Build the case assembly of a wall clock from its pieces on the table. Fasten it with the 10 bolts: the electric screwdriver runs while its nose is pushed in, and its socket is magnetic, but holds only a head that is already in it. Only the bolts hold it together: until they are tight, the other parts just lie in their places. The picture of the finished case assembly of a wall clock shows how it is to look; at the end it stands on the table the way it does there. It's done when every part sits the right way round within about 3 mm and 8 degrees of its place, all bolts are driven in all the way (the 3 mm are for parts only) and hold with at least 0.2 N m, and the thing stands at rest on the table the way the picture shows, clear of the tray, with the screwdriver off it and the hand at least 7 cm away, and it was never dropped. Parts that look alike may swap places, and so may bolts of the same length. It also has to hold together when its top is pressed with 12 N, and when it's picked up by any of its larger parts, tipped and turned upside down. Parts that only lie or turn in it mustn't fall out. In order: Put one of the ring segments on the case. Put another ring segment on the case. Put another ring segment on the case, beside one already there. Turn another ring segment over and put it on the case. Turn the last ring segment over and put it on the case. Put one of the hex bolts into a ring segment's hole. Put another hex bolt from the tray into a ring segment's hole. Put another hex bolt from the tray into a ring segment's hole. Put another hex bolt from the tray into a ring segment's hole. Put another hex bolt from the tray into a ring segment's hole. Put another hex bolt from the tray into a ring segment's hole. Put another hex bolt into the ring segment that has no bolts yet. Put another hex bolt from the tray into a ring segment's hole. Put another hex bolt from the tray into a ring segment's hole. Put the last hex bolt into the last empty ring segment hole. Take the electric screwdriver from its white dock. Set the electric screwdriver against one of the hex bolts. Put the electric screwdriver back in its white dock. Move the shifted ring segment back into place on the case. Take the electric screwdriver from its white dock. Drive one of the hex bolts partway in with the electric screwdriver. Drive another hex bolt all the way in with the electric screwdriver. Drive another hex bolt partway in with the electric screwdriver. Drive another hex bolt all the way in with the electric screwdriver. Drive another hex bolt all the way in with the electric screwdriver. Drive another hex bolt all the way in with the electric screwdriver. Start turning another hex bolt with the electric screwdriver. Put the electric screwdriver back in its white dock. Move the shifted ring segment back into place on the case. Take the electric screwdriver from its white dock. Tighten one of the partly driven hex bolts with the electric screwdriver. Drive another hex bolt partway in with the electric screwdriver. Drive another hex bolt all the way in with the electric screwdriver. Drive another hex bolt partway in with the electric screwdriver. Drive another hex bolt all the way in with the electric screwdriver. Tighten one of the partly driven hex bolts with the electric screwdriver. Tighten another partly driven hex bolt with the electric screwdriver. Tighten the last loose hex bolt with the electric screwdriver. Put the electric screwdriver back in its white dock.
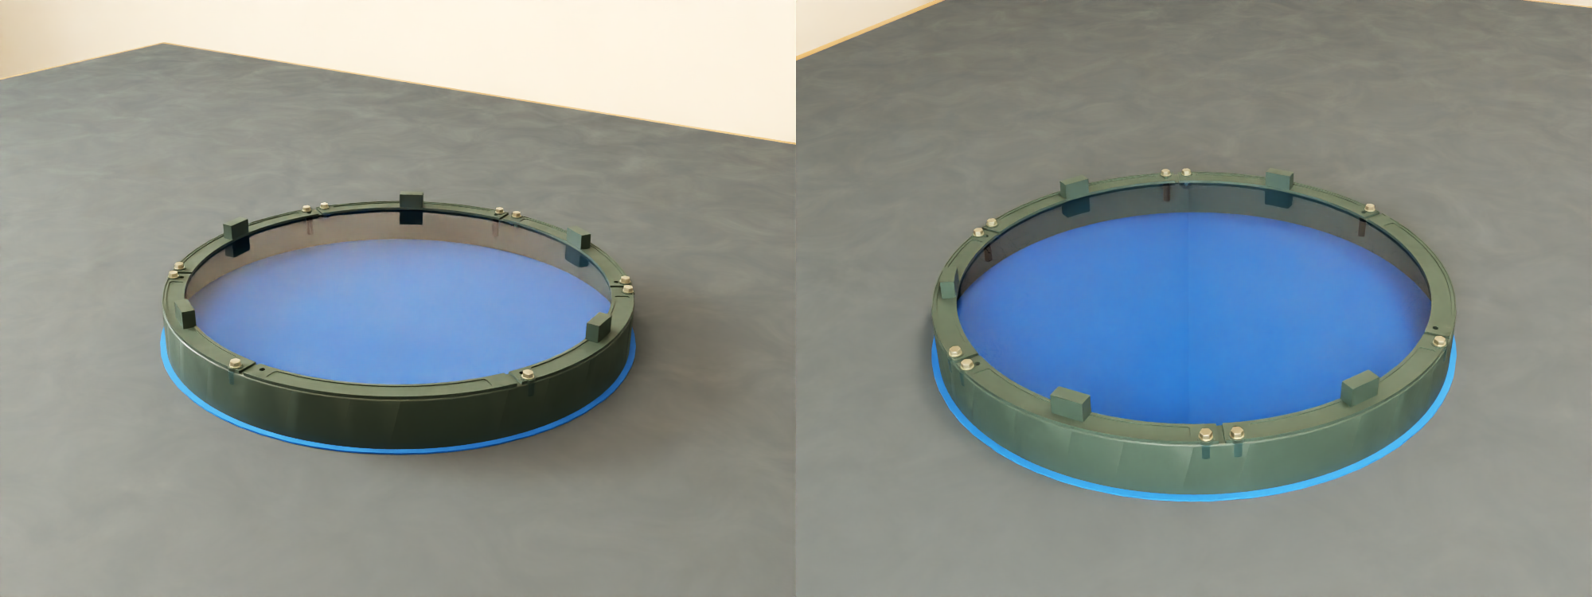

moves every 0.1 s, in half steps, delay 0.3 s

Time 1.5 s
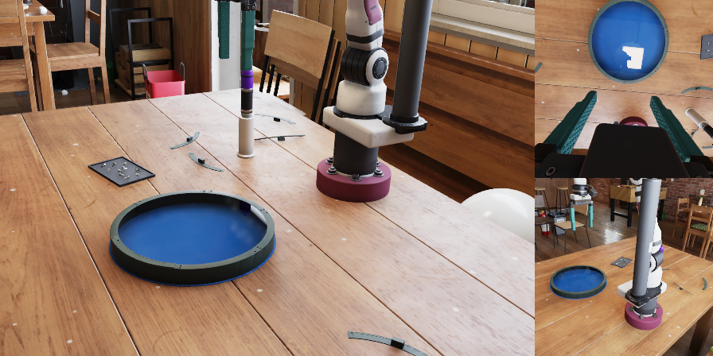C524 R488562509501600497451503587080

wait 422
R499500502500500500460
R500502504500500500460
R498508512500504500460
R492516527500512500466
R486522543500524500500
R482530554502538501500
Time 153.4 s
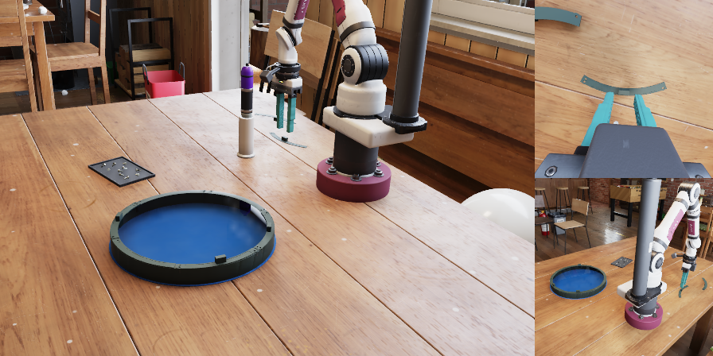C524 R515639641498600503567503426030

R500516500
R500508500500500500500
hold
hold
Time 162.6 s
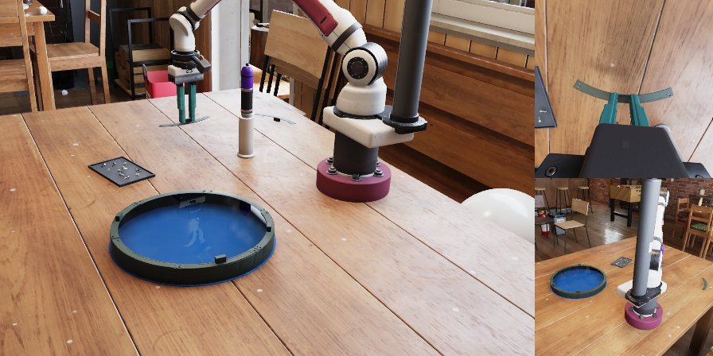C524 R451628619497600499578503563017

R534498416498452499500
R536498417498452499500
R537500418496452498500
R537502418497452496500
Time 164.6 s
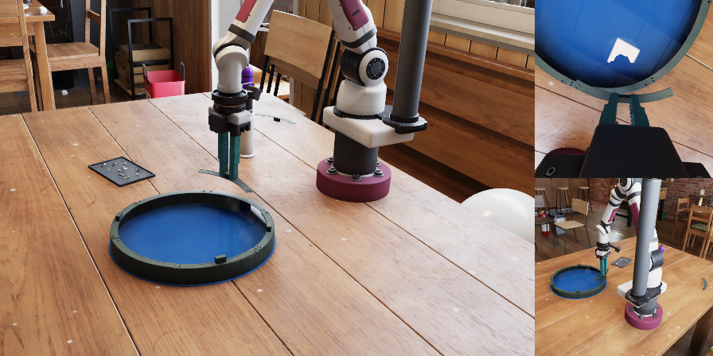C524 R484628534502600499421502561017

R501508498
hold
hold
hold
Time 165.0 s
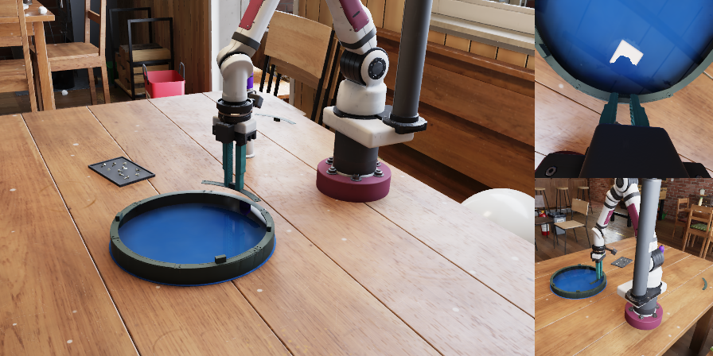C524 R487631529503600498417503555017

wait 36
R502500501
R503502504
R506510510
R515522519
R516526520500498500500
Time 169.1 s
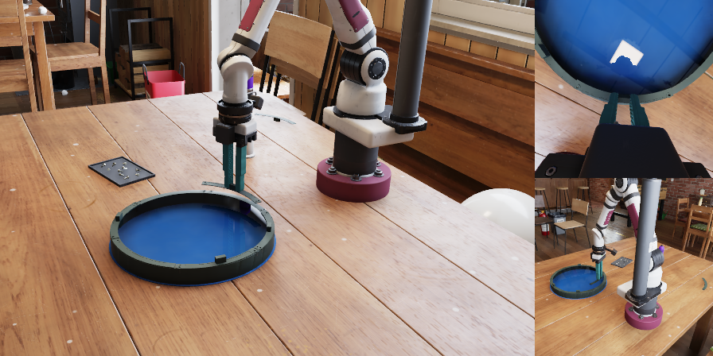C524 R487631529503600498417503555017

R509526514
R503520506500500500500
R500510500
R501504498
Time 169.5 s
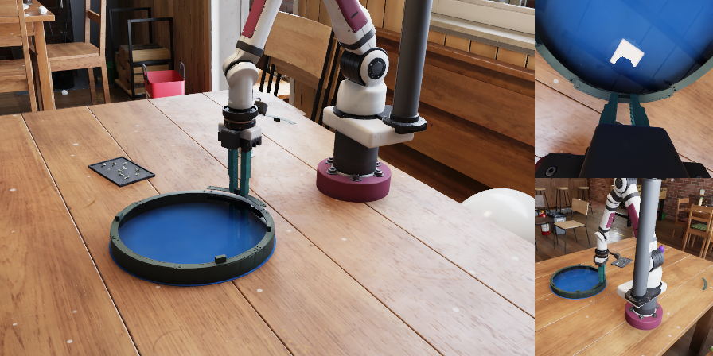C524 R489636533503600498416503555017

hold
R500502500
hold
hold
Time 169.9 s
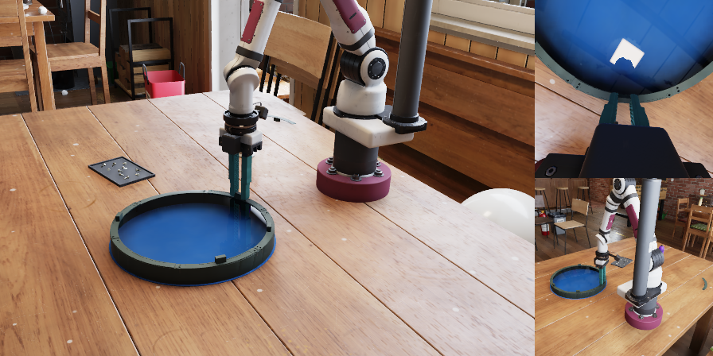C524 R489638533503600498416503555017

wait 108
R500502500500500500514
R500502500500500500508
hold
hold
R500498500
R500492500
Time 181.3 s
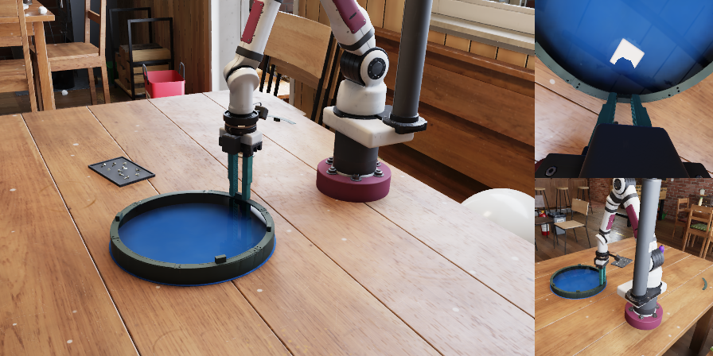C524 R489638533503600498416504555027

R497484501500502500500
R492474507500506500500
R481470519500514500500
R462476536500522500500
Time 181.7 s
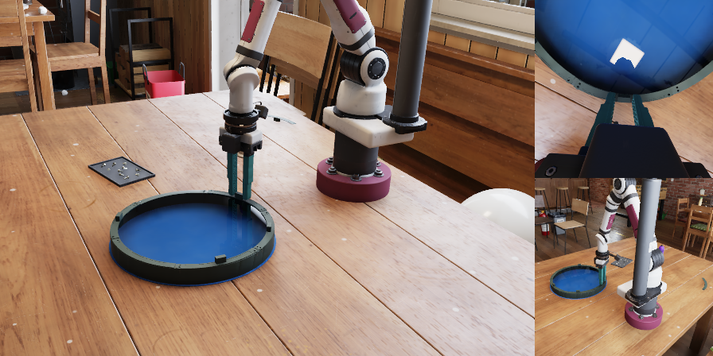C524 R489636533503600498417504555025

R446484550500530500500
R435492561501540498500
R431498565503544499500
R429500564502546501500
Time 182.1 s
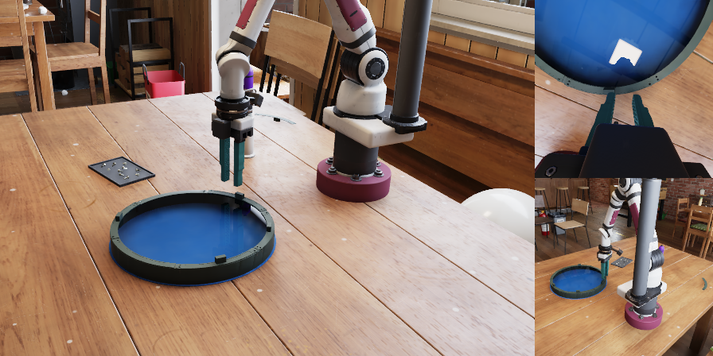C524 R484632539503600497424504565025

R432502563504548502500
R433502566504548502500
R433504569502546501500
R434504571502544501500
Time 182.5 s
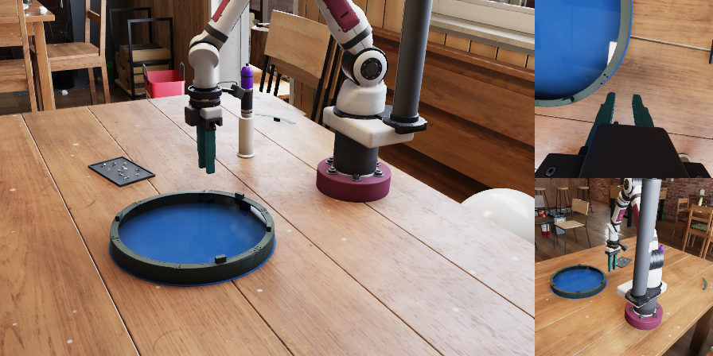C524 R469631552503600496449505586025

R441504575504544502484
R450504580504544502500
R459504585501546503500
R468504589501546503500
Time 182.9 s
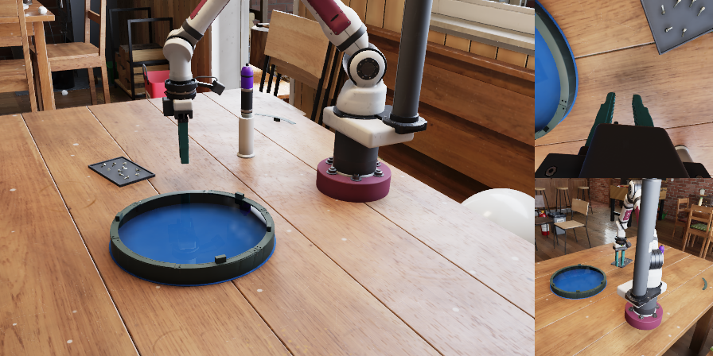C524 R455631566502600496480504598025

R478504591504546502500
R488504594504546500500
R497506594502546501500
R509506593502548501500
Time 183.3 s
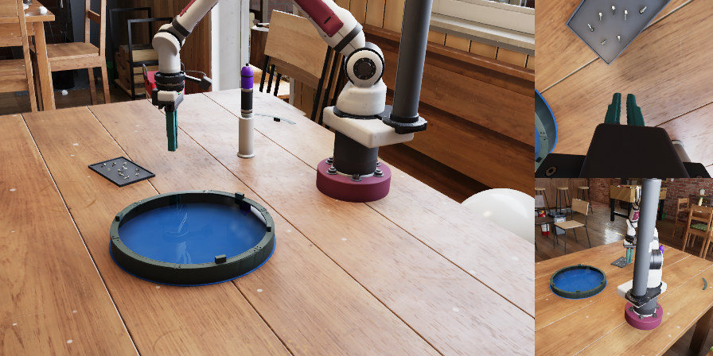C524 R447632584500600496514504599008

R516502593502548501500
R523500592503546499500
R530502591503546499500
R535504587503548499500
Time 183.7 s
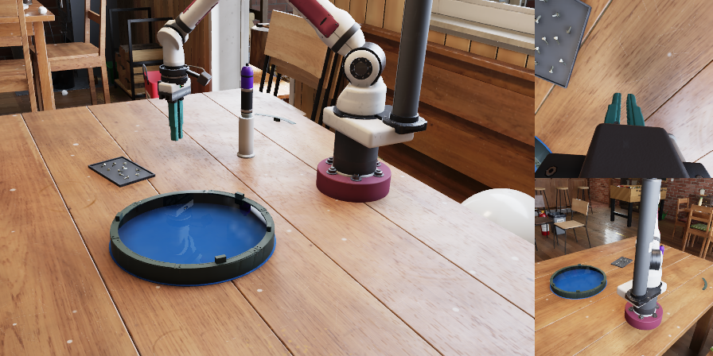C524 R448633604498600496546504588008

R539504583502548501500
R545500581502546501500
R549498581503546499500
R557500581503546499500
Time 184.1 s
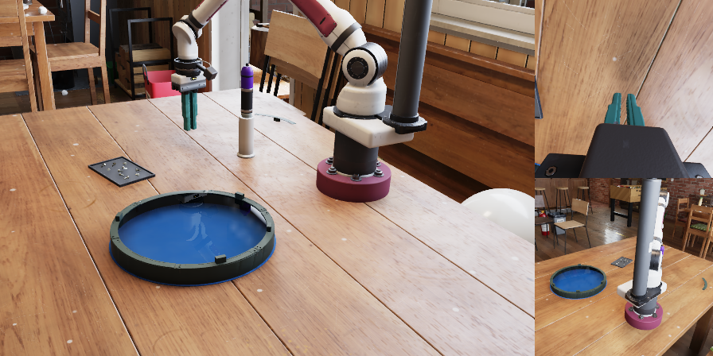C524 R454633622497600497574504567008

R564502575501546498500
R568502573501546498500
R569502569501546498500
R570502568503546499500
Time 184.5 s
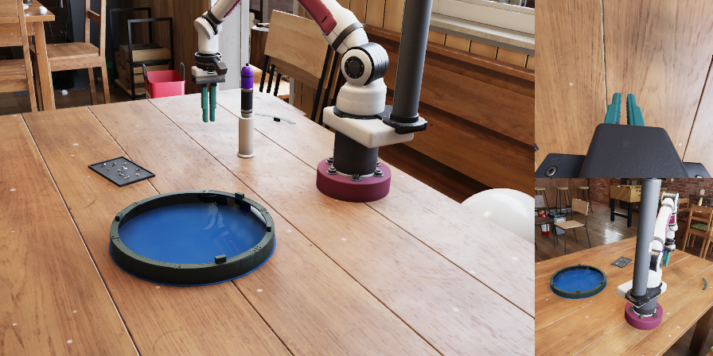C524 R465633639496600499592504539008

R570502568503546499500
R568502568501546498500
R568502568501544498500
R566502567501544498500
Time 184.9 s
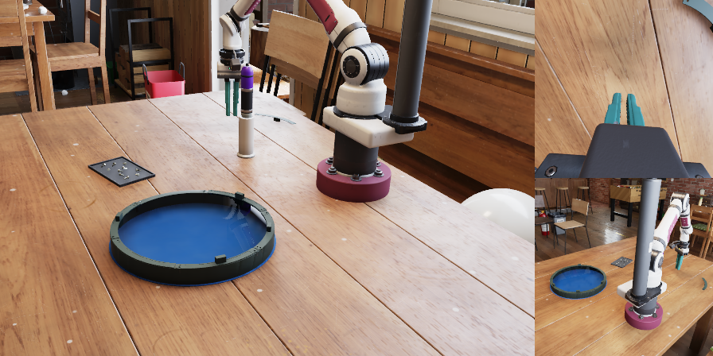C524 R480633654496600500600504506008

R567504566501544498500
R571504566501542498500
R573506562501538498500
R567510561503532499500
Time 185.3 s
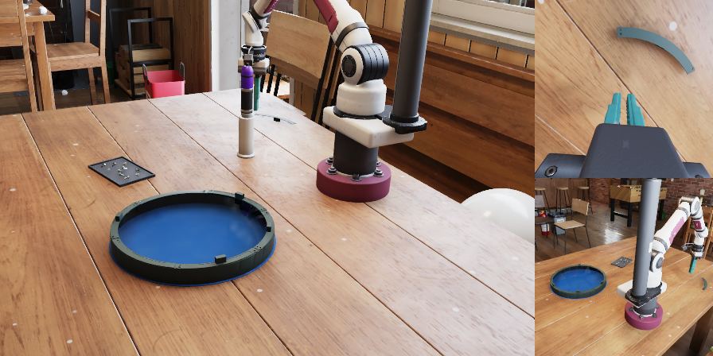C524 R494633669496600501596504473008

R556514553503526499500
R536516535503516499500
R517516516501508498500
R506512506501504498500
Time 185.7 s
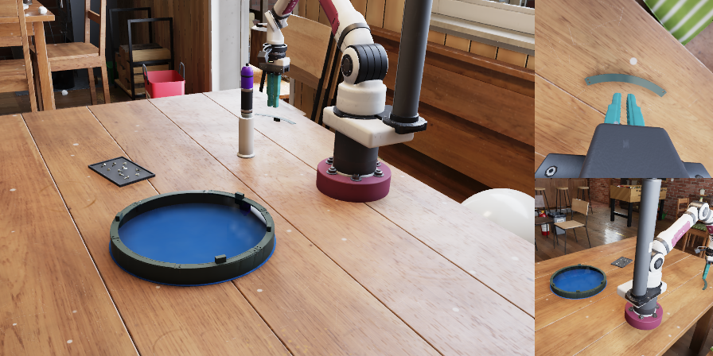C524 R509635683497600502585504447008

R502508501
hold
hold
hold
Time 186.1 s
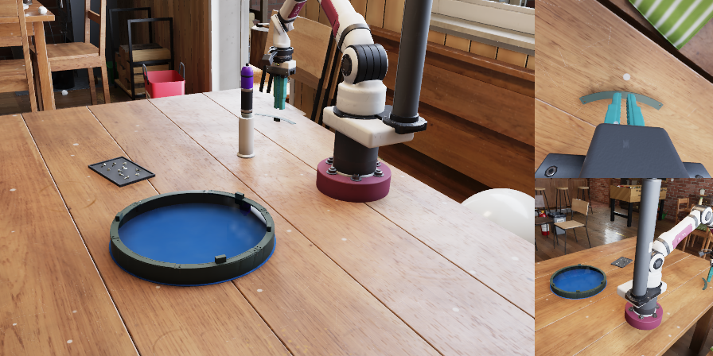C524 R512638685497600502583503444008

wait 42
R500502500
R501504503
R501512503
R502524505
R501528507
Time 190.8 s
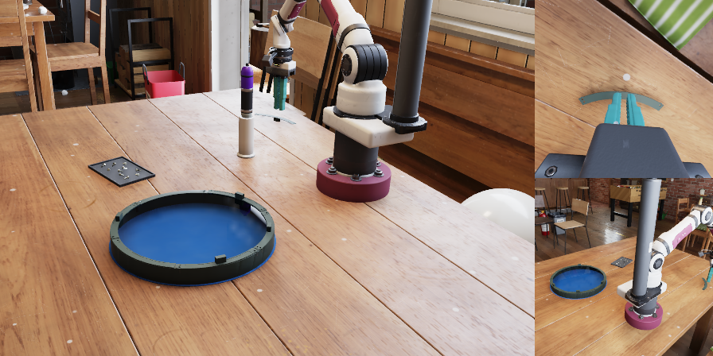C524 R512638685497600502583503444008

R502522505
R503516504
R504510505
R503508506
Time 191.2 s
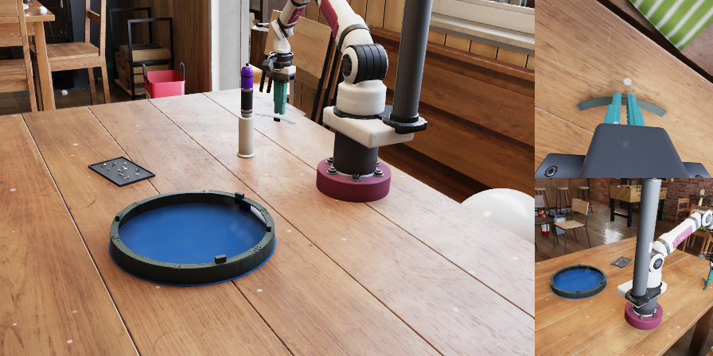C524 R512642686497600502583503444008

R504508505
hold
R501498503
R501486503502500496500
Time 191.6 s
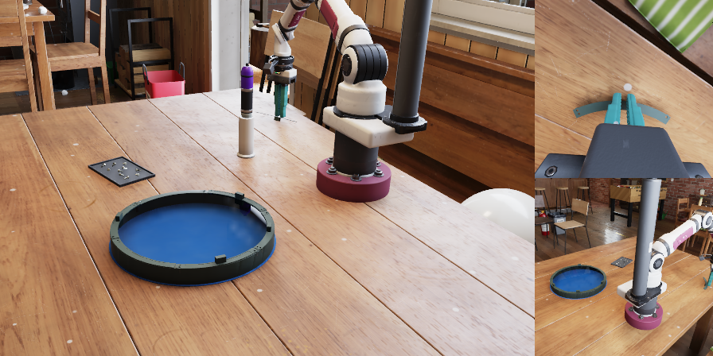C524 R513645687497600502583504444008

R504470502505502491500
R501460498510504485500
R497454494517502482500
R492460485520500479522
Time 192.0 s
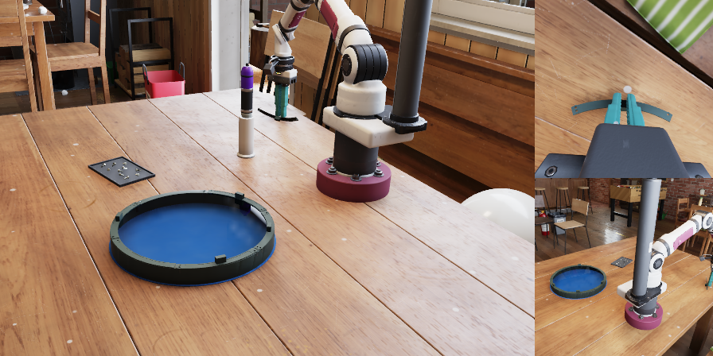C524 R513644688498600503583503444008

R484476475524498481500
R479496471524496486500
R481512476518496492500
R486522483514498496500
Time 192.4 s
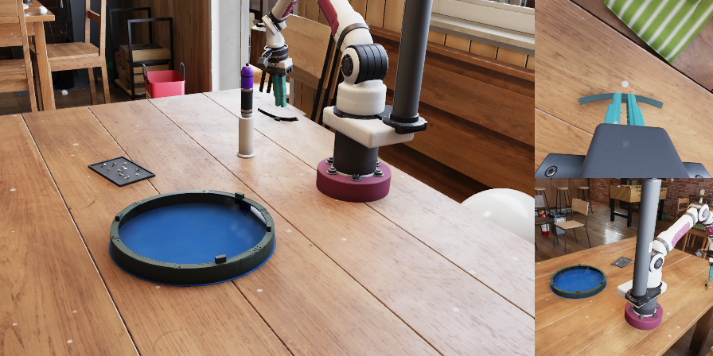C524 R513635686511598514582499443008

R491526491
R497522496502500501500
R500512500502500501500
R500504500
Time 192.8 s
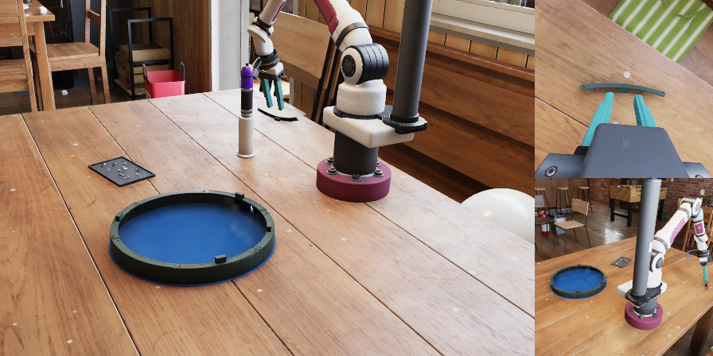C524 R509637682517594529584502445030

R500502500
hold
hold
hold
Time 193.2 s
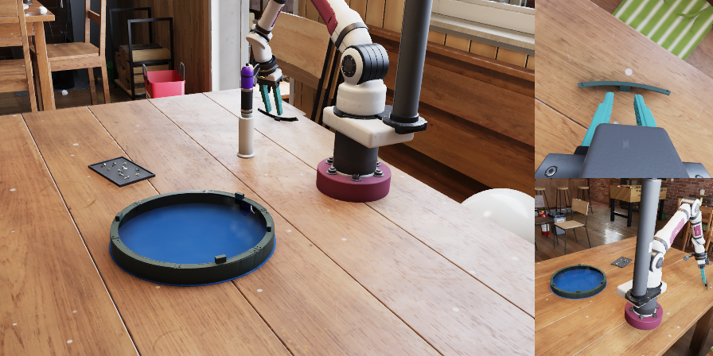C524 R508640681517594531584503445030

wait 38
R502502501
R502508501
R504520505
R504528509
R504524509
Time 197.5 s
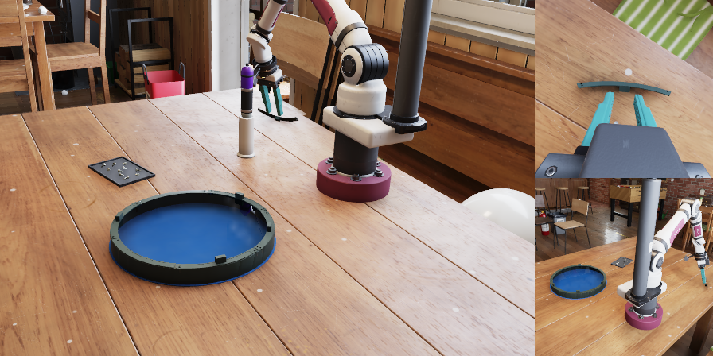C524 R509640682517594531584503445030

R503516506
R503510504
R502506501
hold
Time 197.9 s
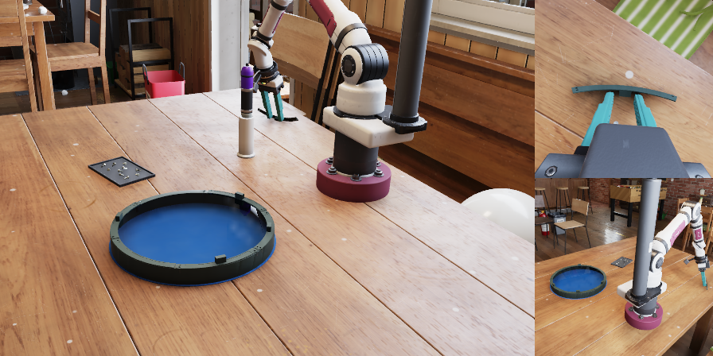C524 R510645683517594530584503445030

hold
R500500500500500500484
hold
hold
hold
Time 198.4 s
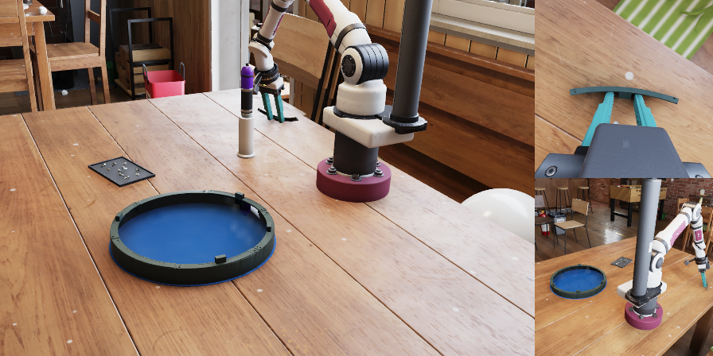C524 R510646683517594531584503445030

hold
hold
R500500500500500500495
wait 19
R500498500
R500492500
R501482498496500498500
R504472497491502495500
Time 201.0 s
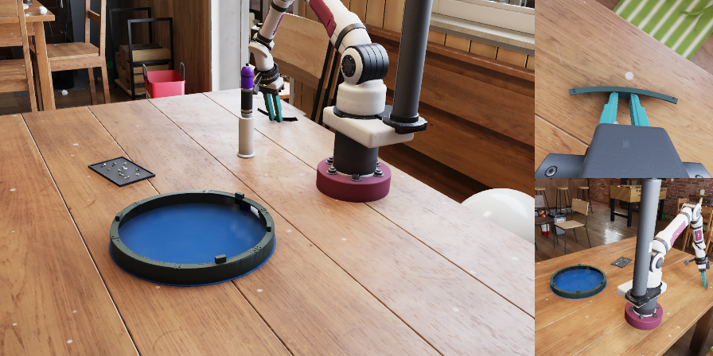C524 R510646683517594531584503445017

R503466486478502490500
R500462470466498486500
R501468453454498489500
R500478441446502491500
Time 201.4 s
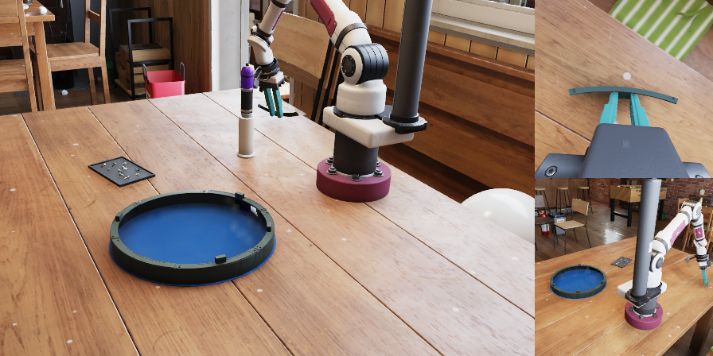C524 R510642683519595526583498445017

R496488436439504499500
R493492437439508508500
R491496441440512518500
R489500444444514524500
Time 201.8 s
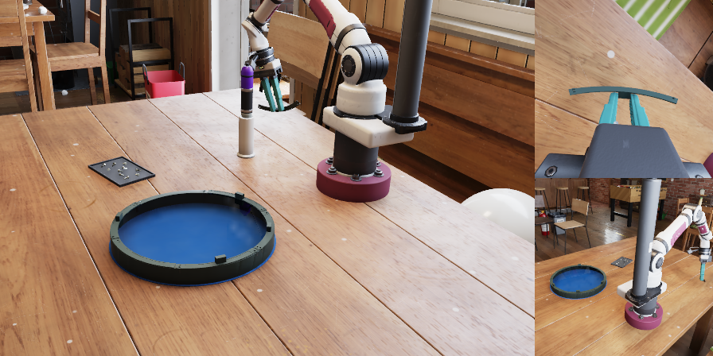C524 R510635672526596493582474450017

R490502447447518531500
R488502450452520538500
R486504454458522543500
R485506456464524546500
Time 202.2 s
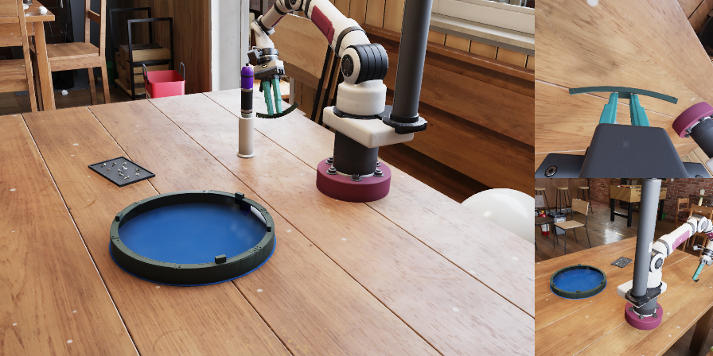C524 R508634659511587453583466456017

R485510460469524549500
R484516466474524552500
R488522475481524549500
R491528486486520543500
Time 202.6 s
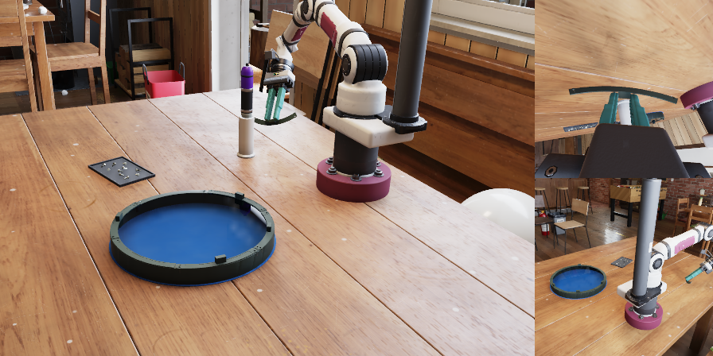C524 R505635649476568431584479450017

R496526495491514529500
R498520499496510516500
R500514500500504509500
R500508500
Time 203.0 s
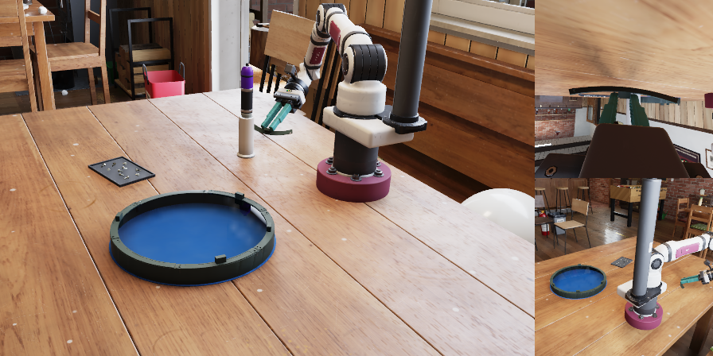C524 R502639645446545429580500439017

hold
hold
hold
hold
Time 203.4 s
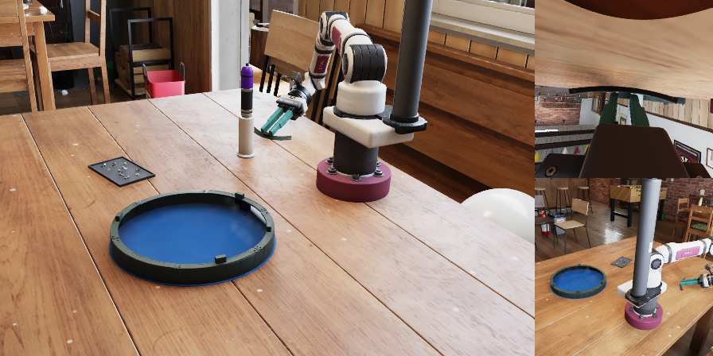C524 R502641645441540430578504437017

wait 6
R500504500501500498500
R500504500501500498515
R500504500501500498513
hold
hold
hold
R500496500
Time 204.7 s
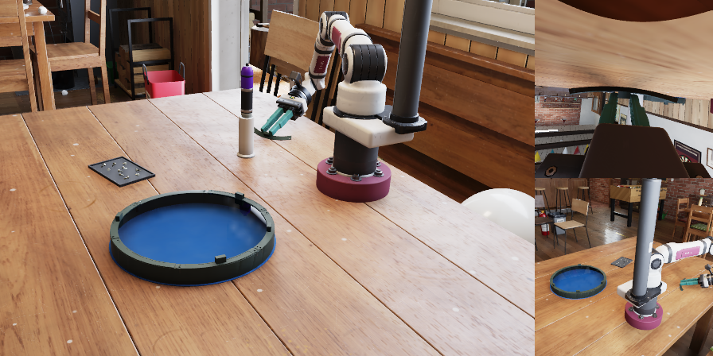C524 R502642645441540430578504437031

R500494500501500498500
R502490501502498492500
R504486500507494483500
R506484501514490469500
